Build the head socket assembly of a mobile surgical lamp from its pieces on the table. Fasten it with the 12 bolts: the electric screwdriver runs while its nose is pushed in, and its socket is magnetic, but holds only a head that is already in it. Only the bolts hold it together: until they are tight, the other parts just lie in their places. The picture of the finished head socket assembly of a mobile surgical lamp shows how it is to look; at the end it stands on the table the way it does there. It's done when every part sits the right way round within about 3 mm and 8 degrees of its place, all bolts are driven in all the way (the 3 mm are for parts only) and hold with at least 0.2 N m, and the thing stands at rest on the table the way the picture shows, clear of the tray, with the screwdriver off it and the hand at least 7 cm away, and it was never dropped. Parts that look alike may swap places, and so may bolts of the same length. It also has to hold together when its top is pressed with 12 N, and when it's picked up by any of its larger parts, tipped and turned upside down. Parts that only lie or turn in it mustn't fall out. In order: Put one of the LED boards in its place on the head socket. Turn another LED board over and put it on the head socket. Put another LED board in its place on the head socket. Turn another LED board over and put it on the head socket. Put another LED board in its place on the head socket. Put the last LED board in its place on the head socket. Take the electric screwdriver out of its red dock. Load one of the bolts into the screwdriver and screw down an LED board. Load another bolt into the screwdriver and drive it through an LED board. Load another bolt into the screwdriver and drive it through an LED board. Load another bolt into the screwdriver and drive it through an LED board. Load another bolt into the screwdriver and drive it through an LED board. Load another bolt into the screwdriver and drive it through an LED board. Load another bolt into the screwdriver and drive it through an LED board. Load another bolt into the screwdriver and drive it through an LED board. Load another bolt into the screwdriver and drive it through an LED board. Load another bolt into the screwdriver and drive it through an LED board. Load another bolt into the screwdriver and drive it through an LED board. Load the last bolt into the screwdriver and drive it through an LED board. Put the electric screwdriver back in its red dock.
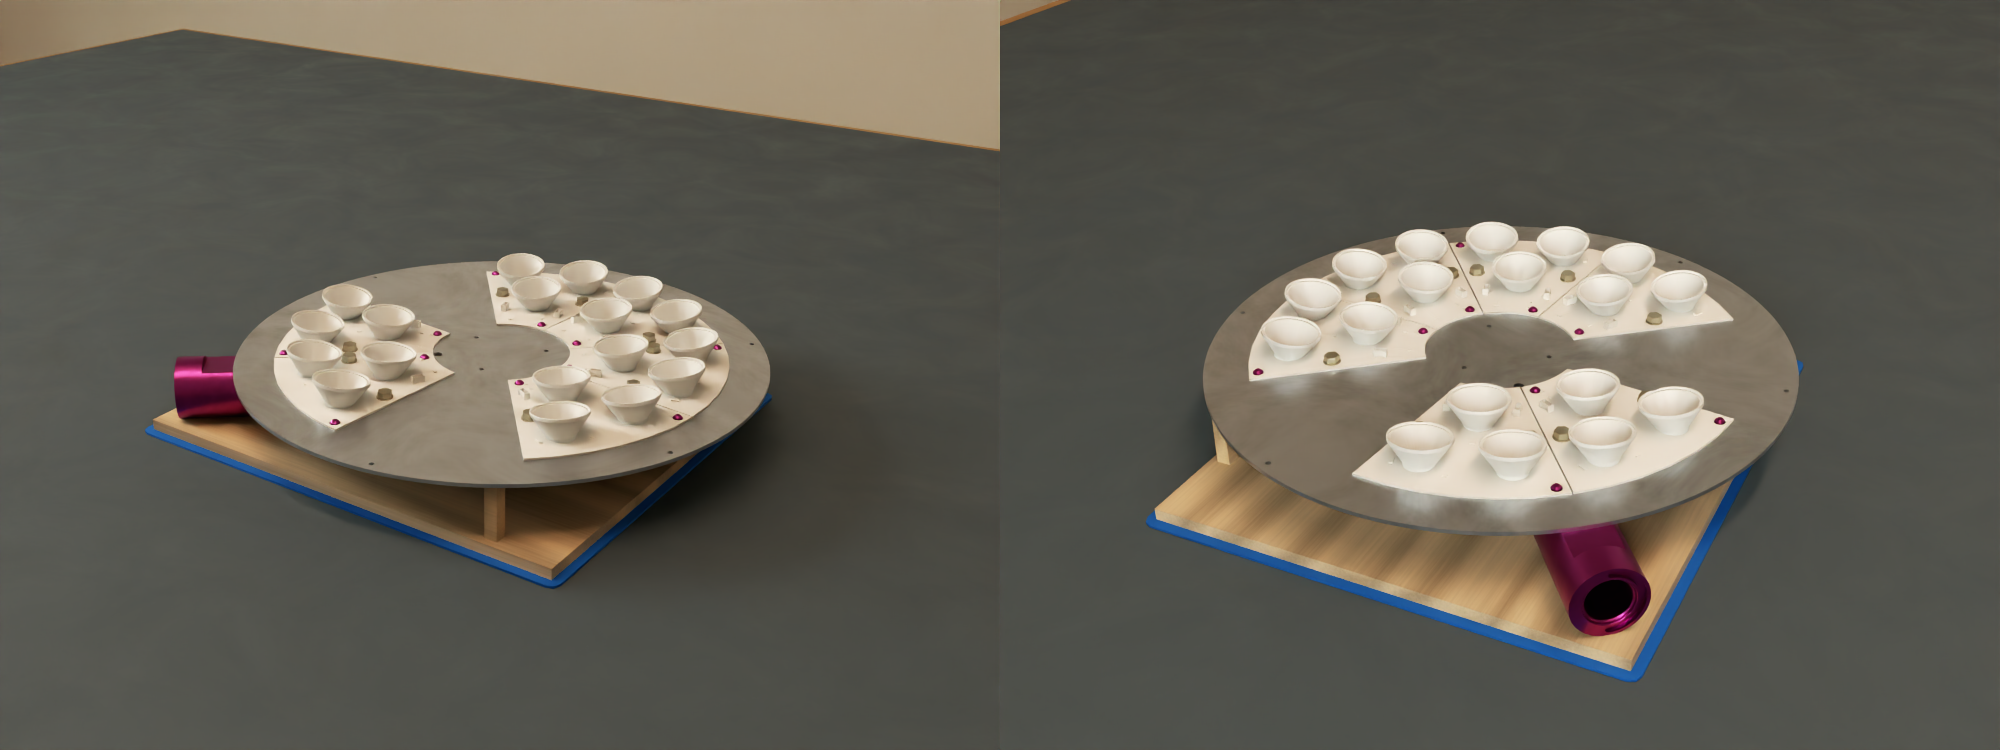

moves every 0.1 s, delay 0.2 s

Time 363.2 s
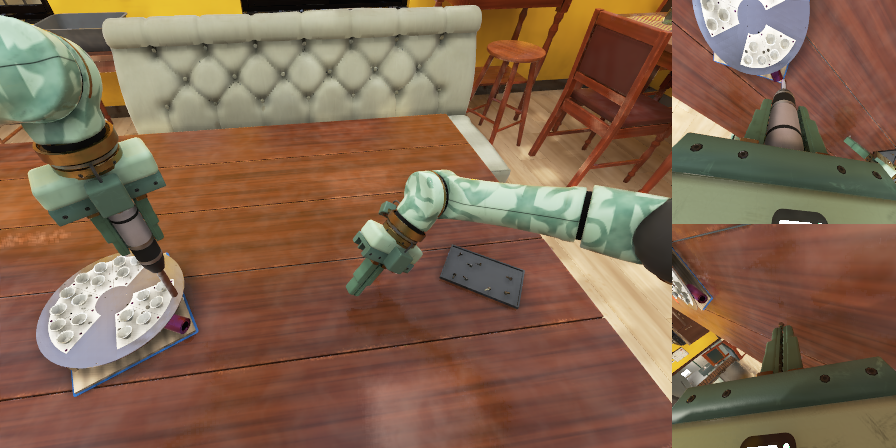C546 R506626329441573466571567522002e590563305 L437584323496600498577504564032e386523271 E492546

R455497490526471532500 L526499497500481500500
R456497490526473532500 L526498497500481500500e518486511
R458497490526476532500 L525499497500482500500
R459498490527478532500 L521500498500485500500
R462499491526481531500 L517501498500488500500
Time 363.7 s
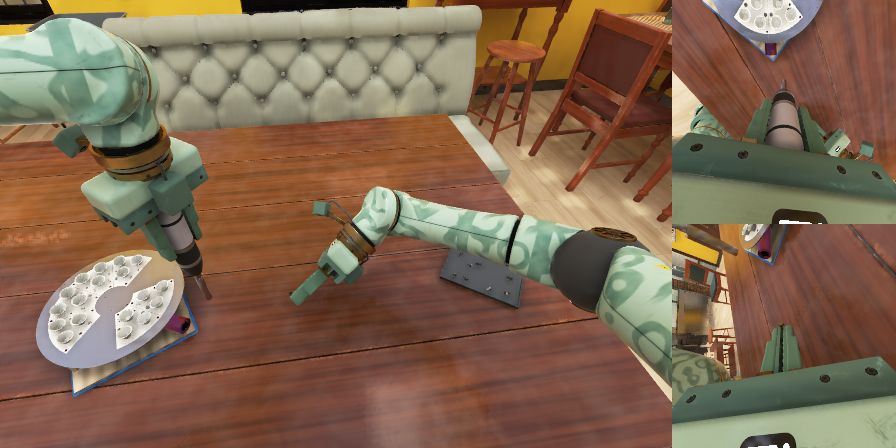C546 R479625324427550453490560579002e569577304 L452584321497600497546504588032e397515278 E492546

R468502492522485527500 L512504497500491500500
R475504494518489522500 L507505498500495500500
R484505496513493515500 L503506499
R492503498508496508500e482499496 L500505500
R497502498503498503500 L500503499
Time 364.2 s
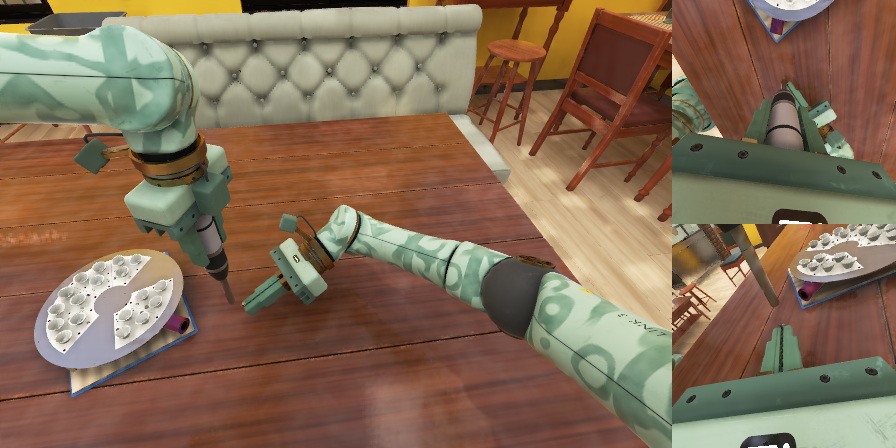C546 R462626321422532447448513585002e554582301 L458586320498600496531504595032e401514280 E492546

L500501499501500500500
hold
hold
hold
hold
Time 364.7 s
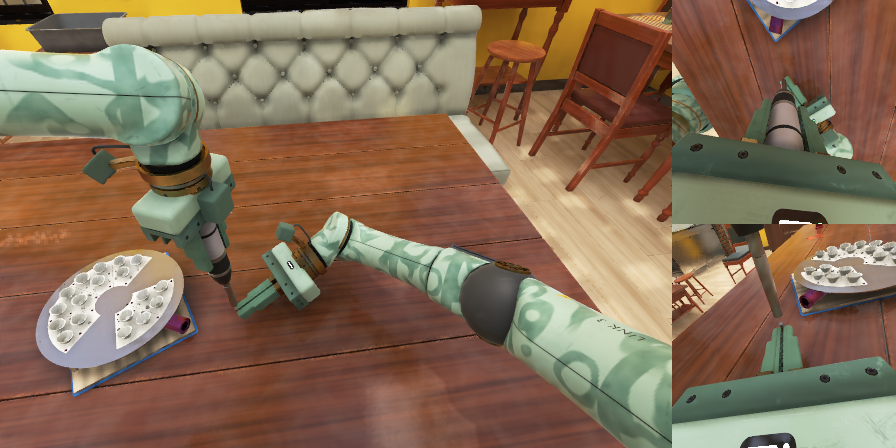C546 R459628320421530446444503583002e549583300 L458589321498600497530504595032e401516281 E492546

hold
R500499500
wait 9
L500499499
L500502500
L500505500
L500505500
L500503499
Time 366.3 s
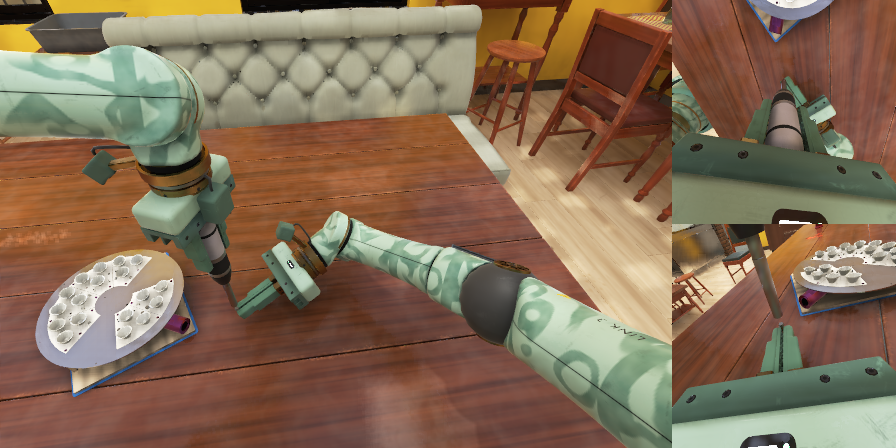C546 R459628321421530446444503583002e549583300 L458589321498600497531504595032e401516281 E492546

R501499499 L500502499
L500501499500502500500
L501500500500513500500
L501500500500525500500
L501500500500529500500
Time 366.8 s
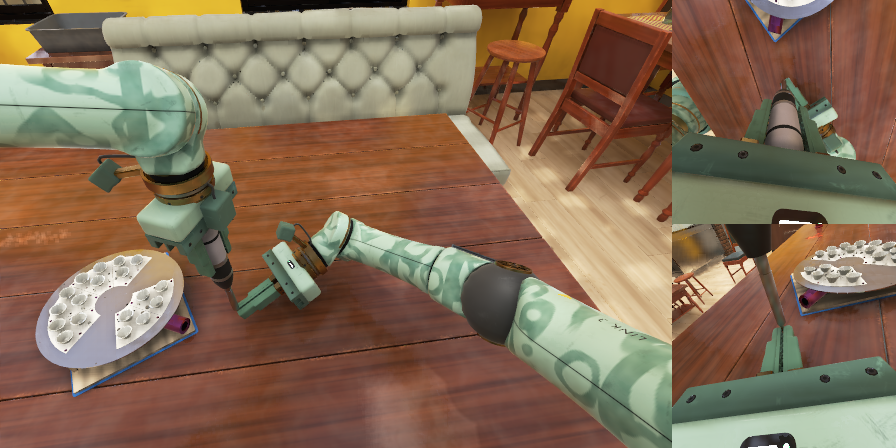C546 R459628321421530446444503583002e549583300 L458592321498600497532504595032e400518281 E492546

L500500499500530500500
L500500499500530500500
L500500499500530500500
R500498500500500501500 L500500499500530500500
L500501499500529500500
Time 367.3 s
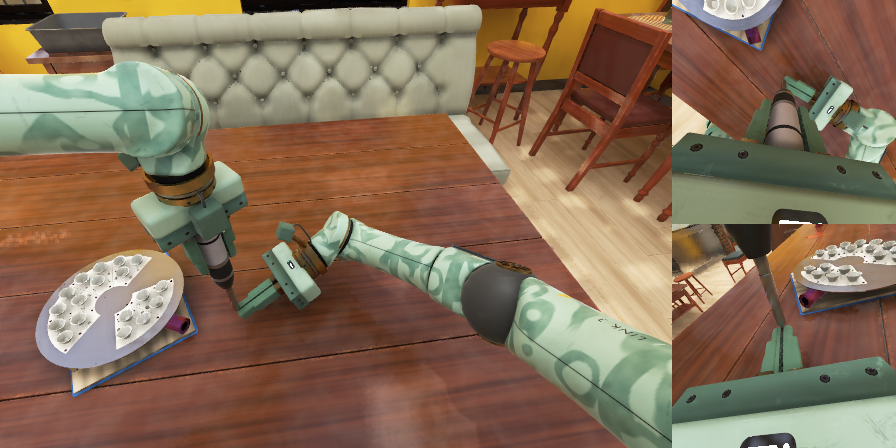C546 R459628321421530446444503583002e549583300 L459592321497600498575504566032e399523282 E492546

L500501499500529500500
L500501499500530500500
L501500500500530500500
L501501500500529500500
L501501499500529500500
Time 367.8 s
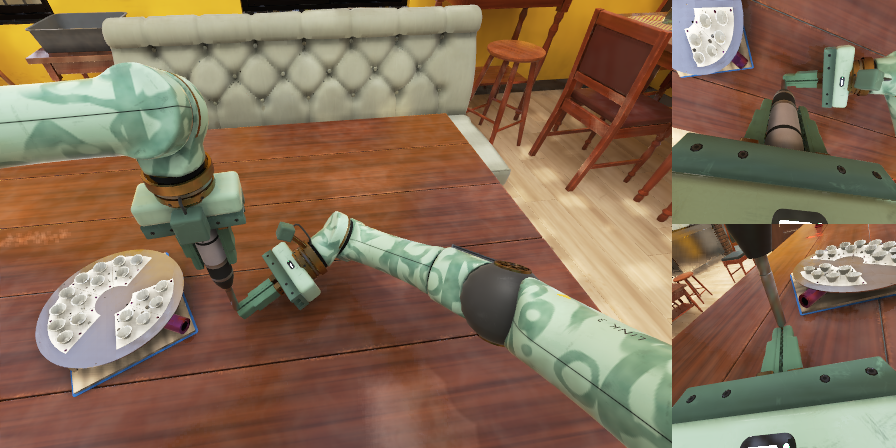C546 R459628321421530446444503583002e549583300 L459592321496600500599504515032e398529282 E492546

R500498499 L500500499500530500500
L500500499500530500500e499507500
L501501499500529500500
L501501499500530500500
L500501499500530500500
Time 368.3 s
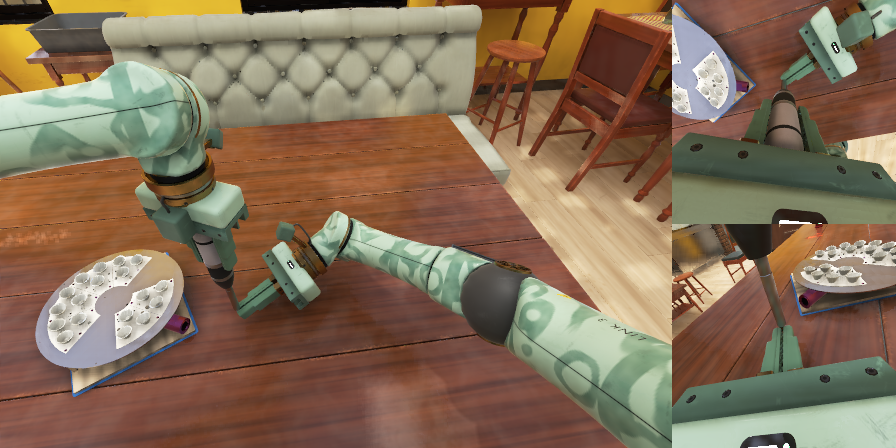C546 R459628321421530446444503583002e549583300 L460592321497600502592504460032e397534283 E492546

L500500499500530500500
L500500499500527500500
L500500500500516500500
hold
hold
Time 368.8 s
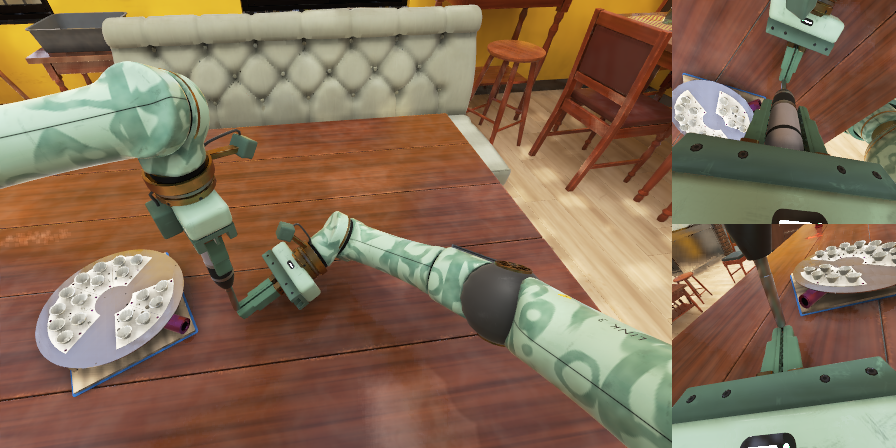C546 R459628321421530446444503583002e549583300 L460592320499600503557503418032e397538283 E492546

L501500499
hold
hold
hold
hold
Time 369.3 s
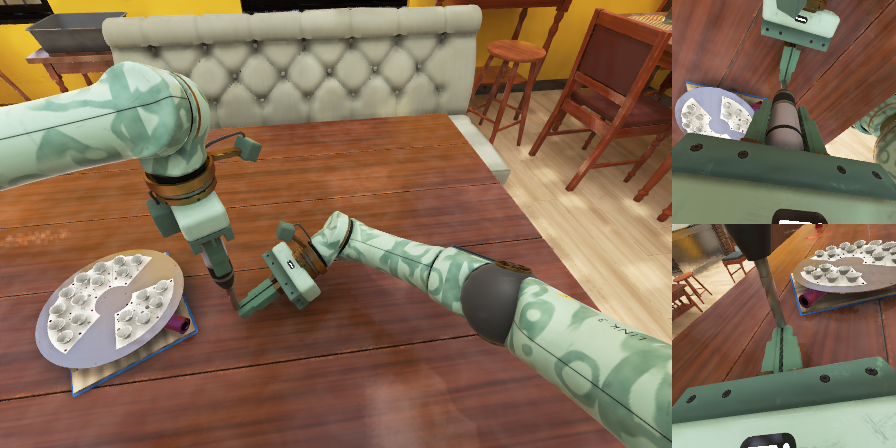C546 R459628321421530446444503583002e549583300 L460592320499600503554503416032e397539283 E492546

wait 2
L500499499
L500497499
L500497499501493500500
L500498500500481500500
L499499500500473500500
L500500499501471500500
L500499499501471500500
L501499499500470500500
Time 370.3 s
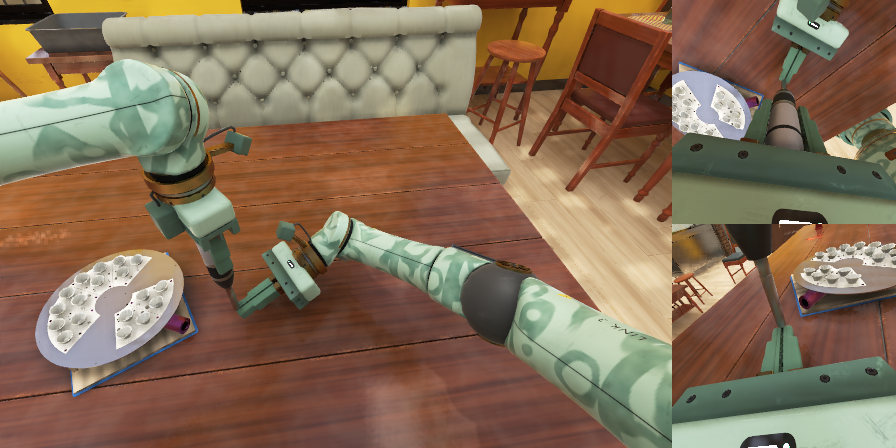C546 R459627321421530446444503583002e549583300 L460592320498600503572503431032e397537283 E492546

L500499500500470500500
L499500500500470500500
L499500500500470500500
L499499499500471501500
L500499499500471501500
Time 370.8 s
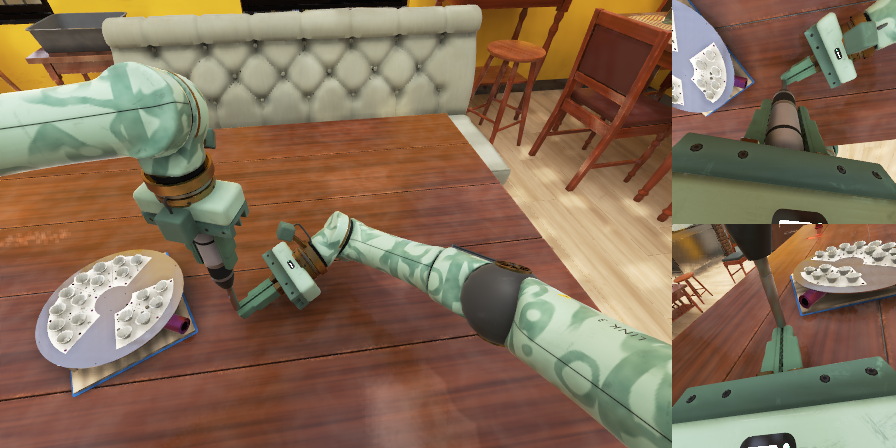C546 R459628321421530446444503583002e549583300 L460592321497600501598503481032e397532282 E492546

L500500499501470500500
L500500499501470500500e503488500
L500500499500470500500
L501500499500470501500
L500500499500471501500
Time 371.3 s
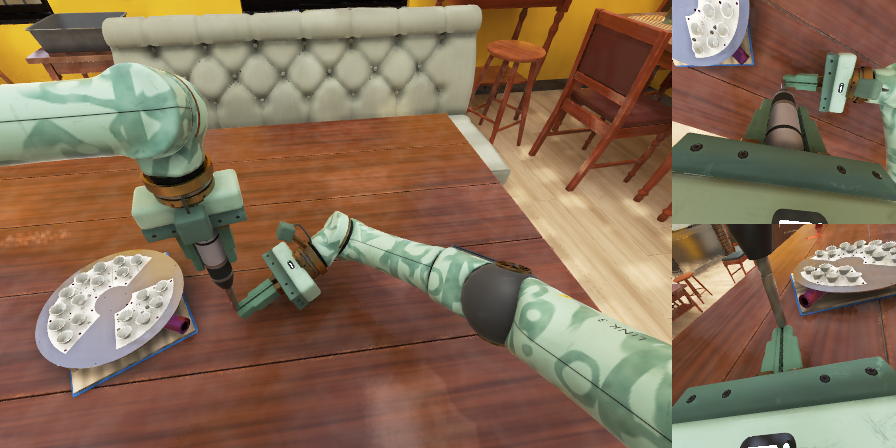C546 R459628320421530446444503583002e549583300 L459592321497600500593503536032e398526282 E492546

L500500499500471500500
L500500499500470500500
L500500499500470500500
L500500499500471500500
L500500499500477500500
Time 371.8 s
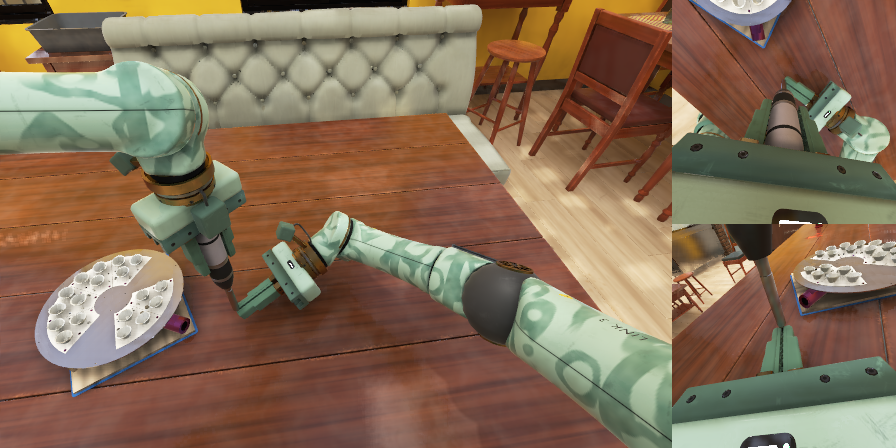C546 R459627320421530446444503583002e549583300 L459592321497600497554504584032e400520282 E492546

hold
L500499499500498501500
hold
L500498499500500500500
hold
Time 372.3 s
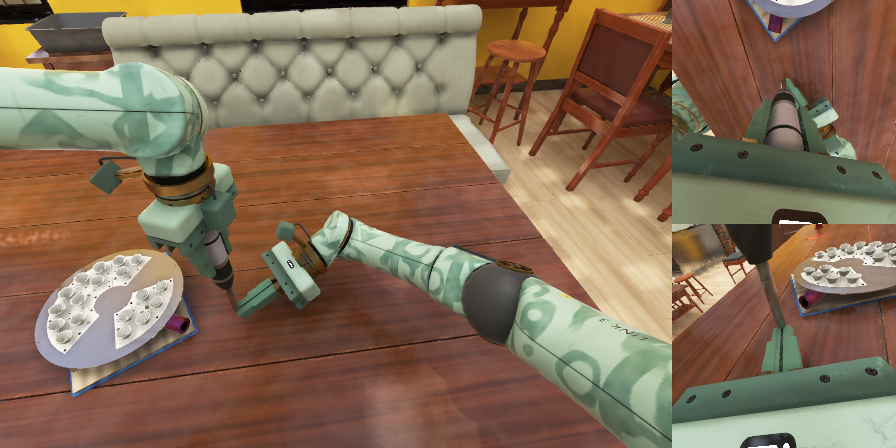C546 R459627320421530446444503583001e549583300 L458592321498600496530504595032e400519281 E492546

R501500499500500500519
hold
hold
hold
hold
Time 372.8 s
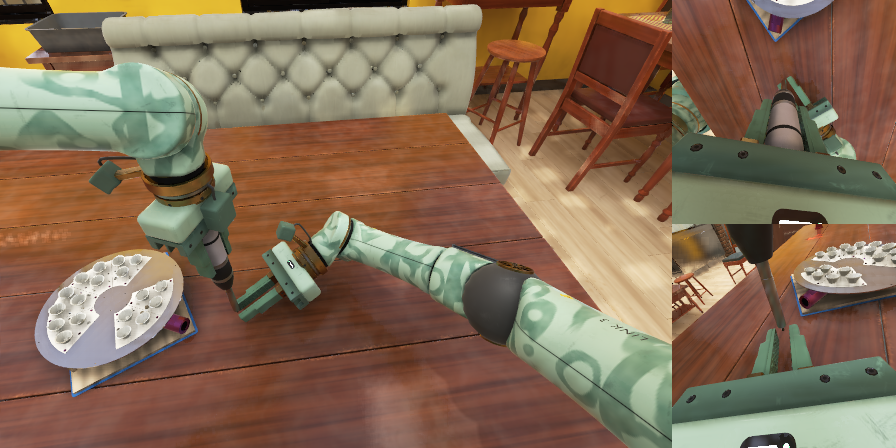C546 R459627320421530446444503583020e550583300 L458592321498600496530504595032e400518281 E492546

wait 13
R501499500 L500498500
R503498502500500499500 L499495500500501500500
R508496504498501497500 L494493501500505500500
R514493505494503494500 L486492504500511500500
R520492506490507488500 L476493508500518500500
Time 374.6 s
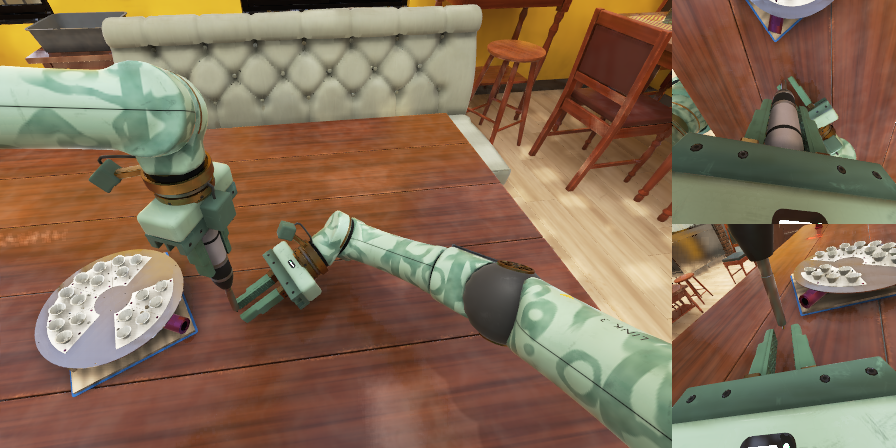C546 R460627321421530446444503583020e550582300 L458591321498600496531504595032e400518281 E492546

R526492507484511481500 L466495511500527500500e480509488
R533494507478514475536 L459497513501533500500
R538497507474518471500 L455498513501535500500
R541500507472521469500 L453499514500536500500
R543502507472524468500 L454500514500536500500
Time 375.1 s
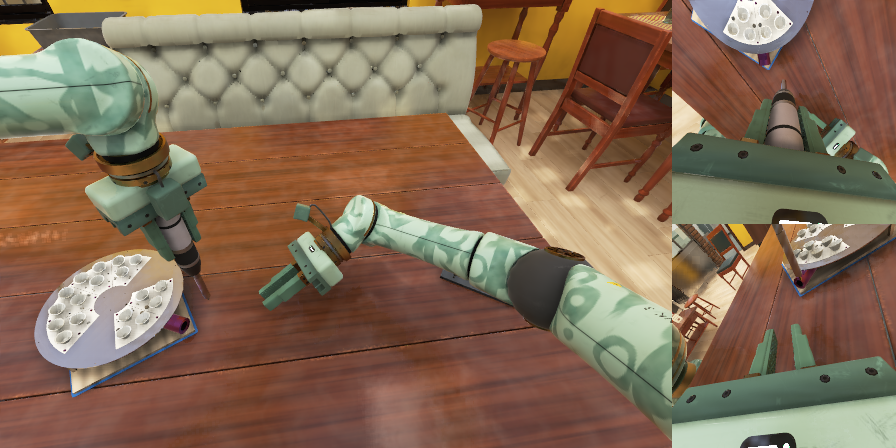C546 R473624324423540450464537586032e565579303 L444589326497600497566504575032e391522276 E492546

R544503508472526468500 L459501513501533501500
R545502508472529468500e531475501 L466502511501526501500
R546502508473532469500 L476503507500519500500
R547501509474534469500 L487503504500511500500
R547502509475536470500 L495502502501505501500
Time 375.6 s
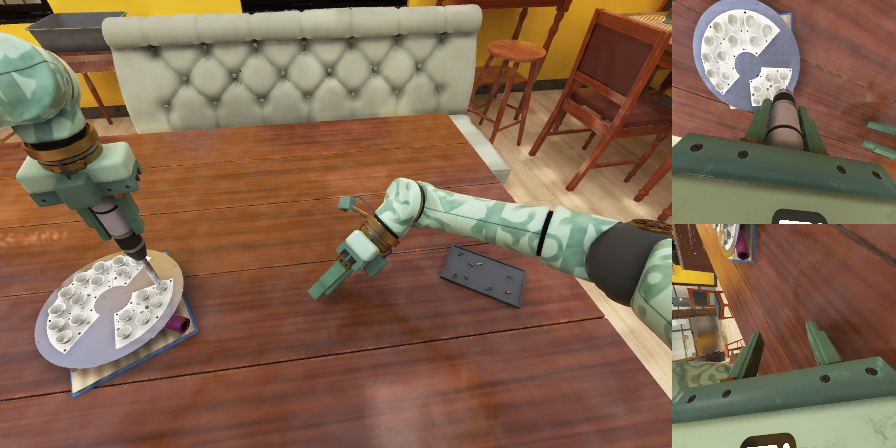C546 R496624327432560459536577553056e585569305 L421590333496600500597504523032e384531270 E492546

R547502508477538471500 L499500500
R548502508478540472500
R549501509480542474500
R549501509482543475500
R549501509484545476500
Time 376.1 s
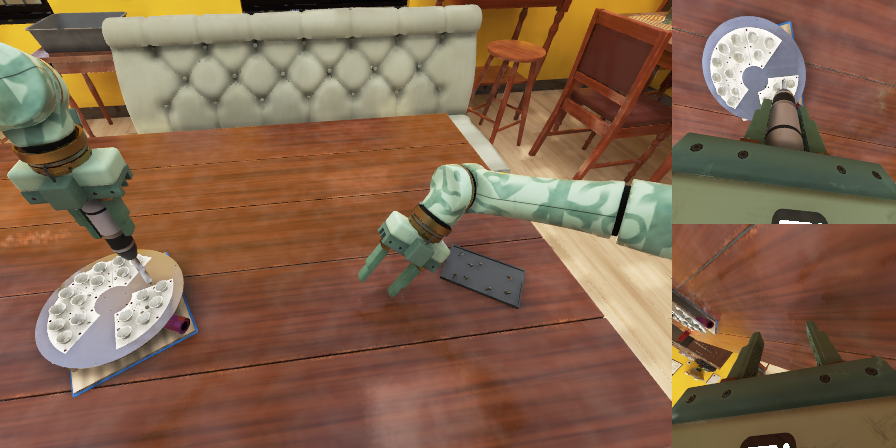C546 R524624332447581473584544467056e602555301 L418592334496600501599504513032e383534269 E492546

R549501509486547477500
R548501509488548479500
R548501509490549481500
R549501509492550482500e515487489
R548500508494550483500
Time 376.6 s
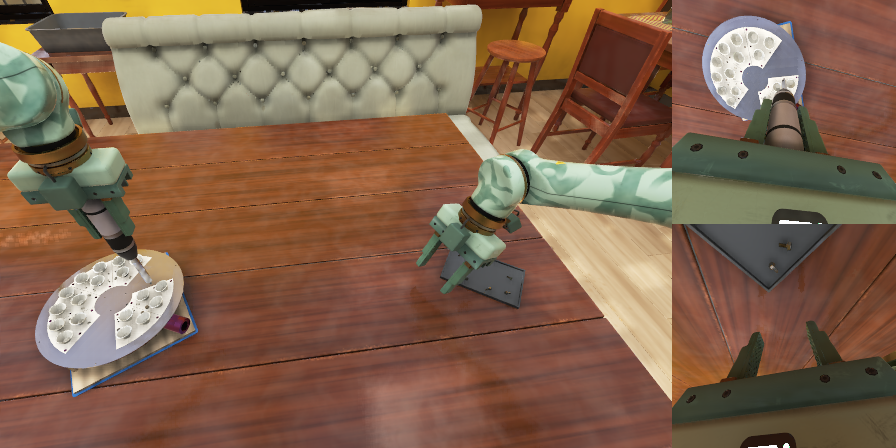C546 R548625339467594488532499405056e613548294 L418592334496600501599504513032e383534269 E492546

R548500509496551485500
R546501509498550487500
R541504508500545489500
R534507506501536491500
R523509504501525494500
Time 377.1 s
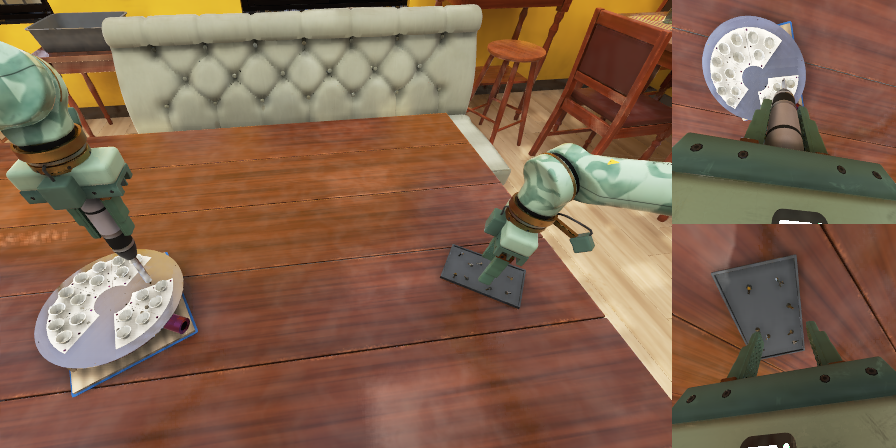C546 R572626345487599500448493415056e619544289 L418591334496600501599504513032e383533269 E492546

R514510502501515496500
R506508500501507498500
R501506500
hold
hold
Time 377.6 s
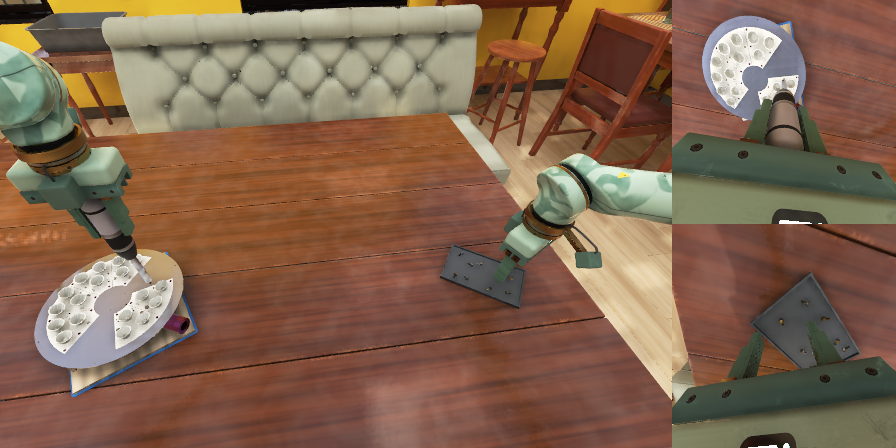C546 R583631348498600505417501444056e620546287 L418591334496600501599504513032e383533269 E492546

hold
hold
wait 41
R500499499500500500460
R500499499500500500460 L500501500
R500500499500500500460 L499505500
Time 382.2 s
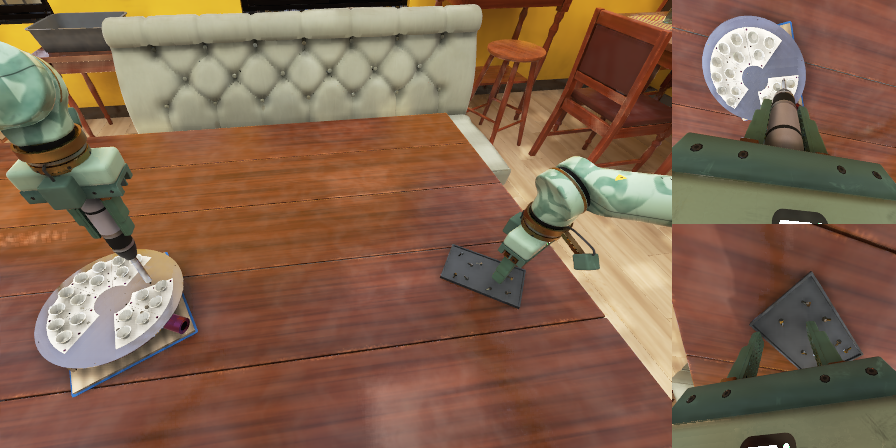C546 R583631348498600505417501444056e620546287 L418591334496600501599504513032e383533269 E492546

R500501500500500500482 L499506500
R500501500 L500504499500500499500
R501502499 L501502499
R501504499 L501502499500500500500
R501504500
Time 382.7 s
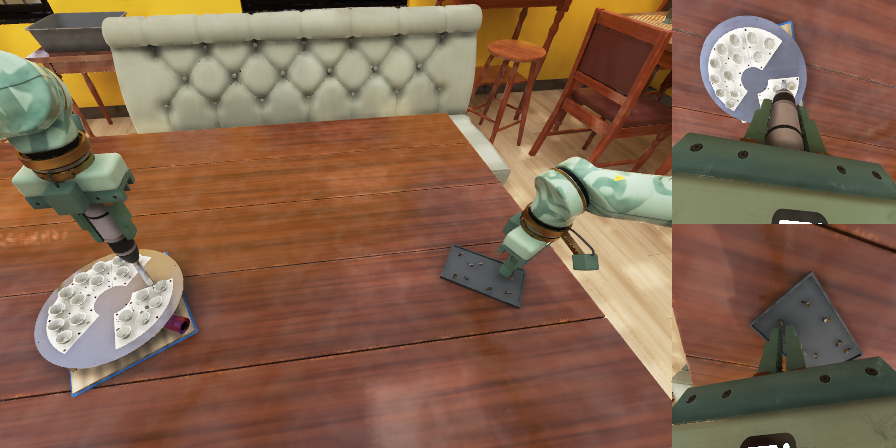C546 R583632348498600505417501444007e620546287 L418594334497600500599503513032e382535269 E492546

R500504500 L499500499
L500499498
R499501499 Le500496500
R500501499 L502498499
L502498501
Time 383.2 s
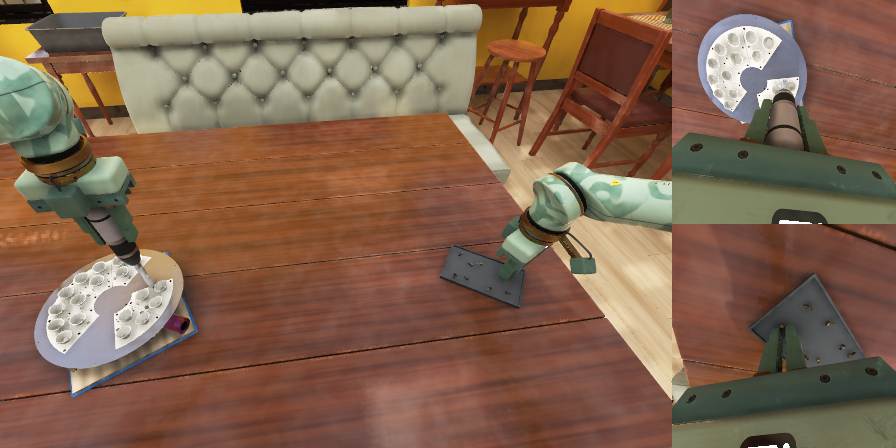C546 R583634348498600505417501444007e620547288 L418595334497600500599503513032e382536269 E492546

L500498502
L499498501
L499498499
L499499498
hold
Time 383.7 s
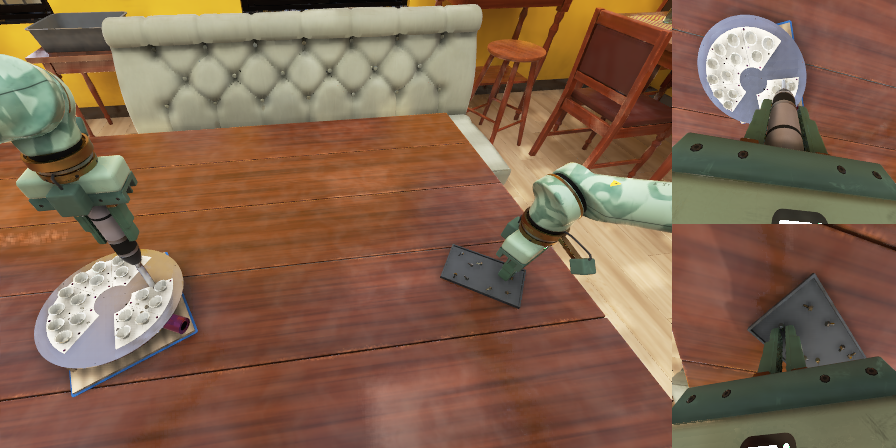C546 R583634348498600505417501444007e620547288 L418595334496600500599504513032e383534270 E492546

L501499499
hold
hold
hold
hold
